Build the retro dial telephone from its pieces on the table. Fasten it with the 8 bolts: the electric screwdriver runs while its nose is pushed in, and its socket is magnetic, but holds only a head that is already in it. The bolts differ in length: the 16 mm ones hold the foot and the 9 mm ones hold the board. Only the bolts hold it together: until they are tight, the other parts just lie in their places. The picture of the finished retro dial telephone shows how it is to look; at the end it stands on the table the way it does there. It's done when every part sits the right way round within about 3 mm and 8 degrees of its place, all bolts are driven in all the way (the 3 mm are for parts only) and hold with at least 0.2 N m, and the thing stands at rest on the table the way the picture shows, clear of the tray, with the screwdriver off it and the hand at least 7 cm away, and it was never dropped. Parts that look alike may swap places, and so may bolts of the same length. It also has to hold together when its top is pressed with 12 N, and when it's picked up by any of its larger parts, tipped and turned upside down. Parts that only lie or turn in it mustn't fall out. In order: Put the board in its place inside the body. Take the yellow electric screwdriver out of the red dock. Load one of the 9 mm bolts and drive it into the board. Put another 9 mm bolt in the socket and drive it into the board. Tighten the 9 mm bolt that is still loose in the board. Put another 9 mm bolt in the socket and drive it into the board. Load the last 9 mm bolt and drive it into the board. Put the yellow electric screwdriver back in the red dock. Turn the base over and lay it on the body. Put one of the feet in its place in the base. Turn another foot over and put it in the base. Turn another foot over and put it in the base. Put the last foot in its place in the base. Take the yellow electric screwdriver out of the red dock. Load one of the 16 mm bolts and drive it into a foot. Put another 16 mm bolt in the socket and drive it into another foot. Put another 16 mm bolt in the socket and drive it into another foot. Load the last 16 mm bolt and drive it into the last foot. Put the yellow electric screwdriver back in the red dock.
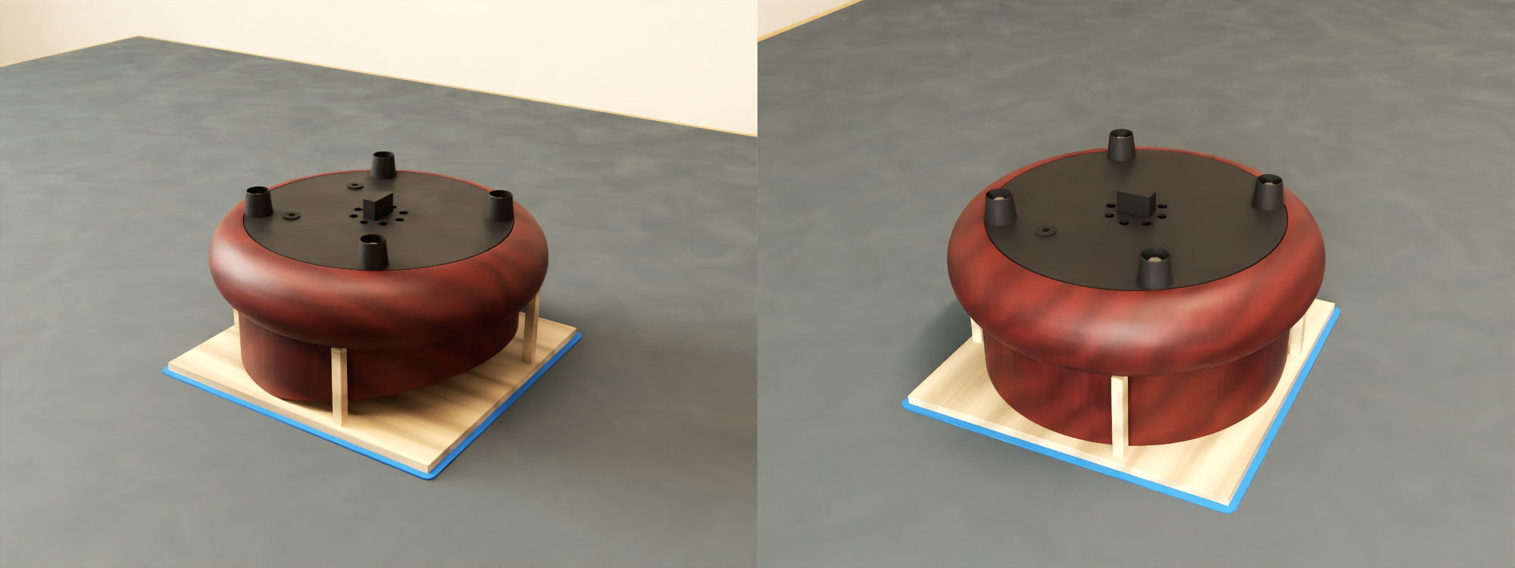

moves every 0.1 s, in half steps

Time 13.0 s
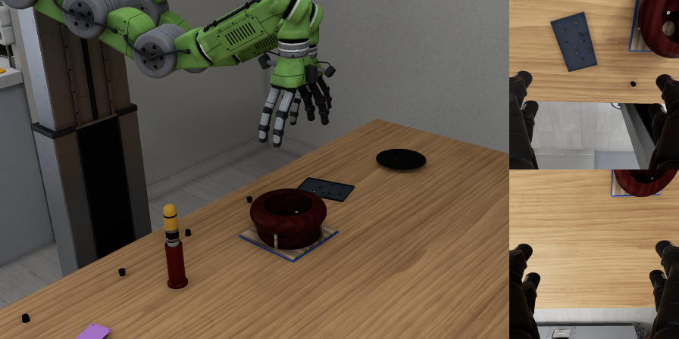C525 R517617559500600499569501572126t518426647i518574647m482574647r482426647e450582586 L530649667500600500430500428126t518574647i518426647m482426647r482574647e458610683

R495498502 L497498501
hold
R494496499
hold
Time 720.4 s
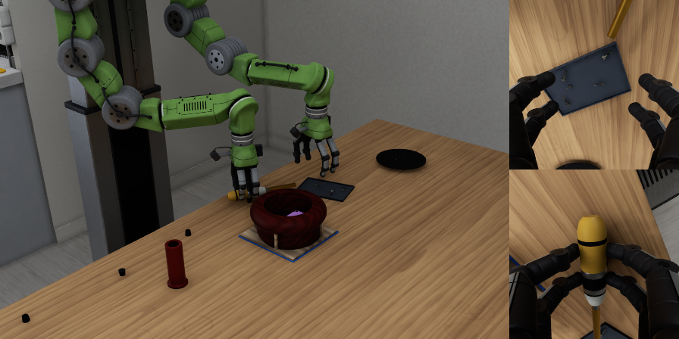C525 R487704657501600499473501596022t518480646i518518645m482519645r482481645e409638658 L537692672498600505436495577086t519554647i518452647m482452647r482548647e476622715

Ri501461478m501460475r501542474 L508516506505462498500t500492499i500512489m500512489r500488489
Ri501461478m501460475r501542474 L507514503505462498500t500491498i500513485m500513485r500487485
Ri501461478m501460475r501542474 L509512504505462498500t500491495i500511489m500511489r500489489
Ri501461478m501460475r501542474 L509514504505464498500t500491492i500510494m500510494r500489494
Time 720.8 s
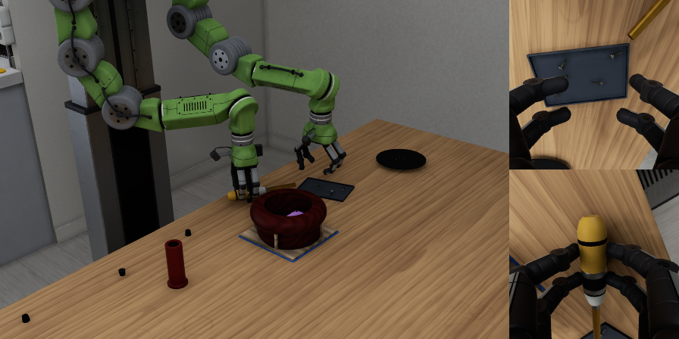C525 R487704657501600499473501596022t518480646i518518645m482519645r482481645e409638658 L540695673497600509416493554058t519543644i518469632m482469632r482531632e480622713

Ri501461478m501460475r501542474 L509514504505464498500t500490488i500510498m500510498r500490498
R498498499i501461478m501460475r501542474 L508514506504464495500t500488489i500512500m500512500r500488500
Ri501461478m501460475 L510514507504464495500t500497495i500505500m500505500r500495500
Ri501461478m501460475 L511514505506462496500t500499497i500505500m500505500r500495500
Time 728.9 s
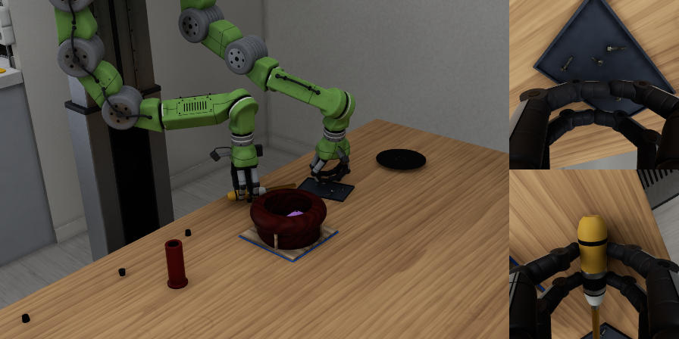C525 R487704657501600499473501596022t519480645i518518645m482519645r482481645e409638658 L548706676495598518403500475000t519519629i518506624m482495631r482506631e490620706

L502496495495540502500t500494500i500495503m500507495r500493495
L504496491492556503500t500493501i500487505m500498498r500501498
L505496489492566503500t500493501i500485506m500495500r500505500
L505498489493572501500t500496501i500487504m500494500r500506500
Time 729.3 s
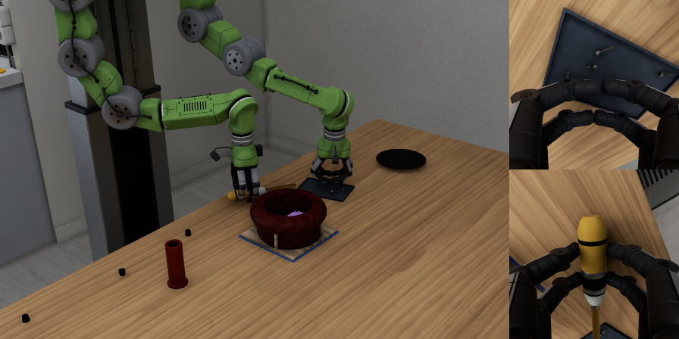C525 R487704657501600499473501596022t519480645i518518645m482519645r482481645e409638658 L549706674499599514401497515001t519513630i518496628m482493630r482507630e489621707

L507498490493574501500e489518506
L507498490496576500500t500501500i500496501m500497500r500503500
L507498490496576498500
L507496490496576498500t500502500i500498500m500498500r500502500
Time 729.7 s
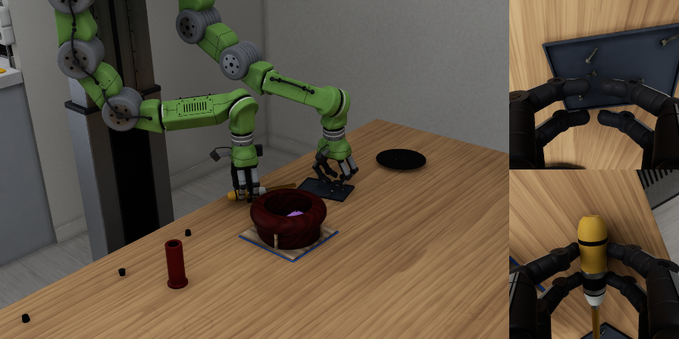C525 R487704657501600499473501596022t519480645i518518645m482519645r482481645e409639658 L552706671506599509425499567008t519512631i518488631m482488631r482512631e486625709

L506498492499576497500
L506498492500572496500
L506498492500564496500
L506498492499550497500
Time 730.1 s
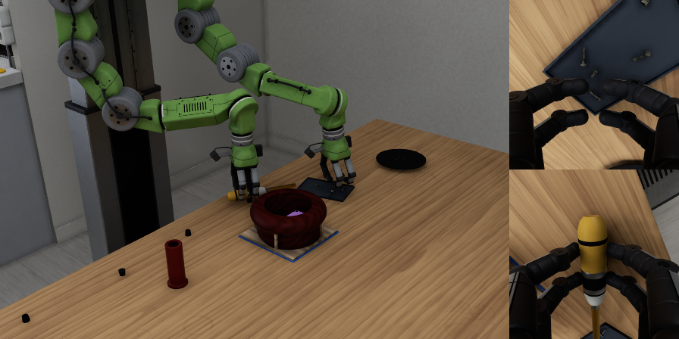C525 R487704657501600499473501596022t519480645i518518645m482519645r482481645e409639658 L554706669512599504471500596011t519513631i518487630m482487631r482513631e484627710

L502498495501534498500
L499498497501520498500
L498498499
hold
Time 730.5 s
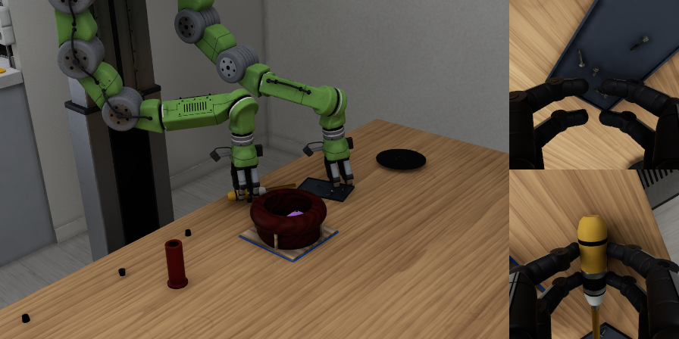C525 R487704657501600499473501596022t519480645i518518645m482519645r482481645e409639657 L554706668513599502488500599011t519513631i518487630m482487631r482513631e484627711

hold
L497498501
hold
hold
Rt499527486
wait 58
Ri499461478
Ri499461478m499460476
Ri499461478m499460476
Ri499461478m499460476
Ri499461478m499460476r499541474 L497500501
